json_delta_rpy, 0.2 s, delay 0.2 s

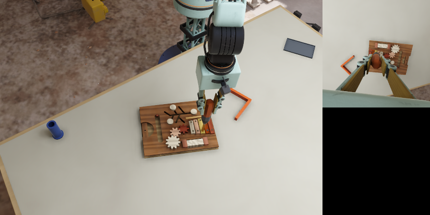R 695 -486 217, 0 -1 -100, -46 -89 1, 33. Base. Camera 1098 -937 1103, -47 29 -83, 54 84 -1

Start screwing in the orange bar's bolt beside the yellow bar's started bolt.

{"arm": {"position": {"x": 0.0, "y": 0.0, "z": 4.2}, "grip": 0.00}}
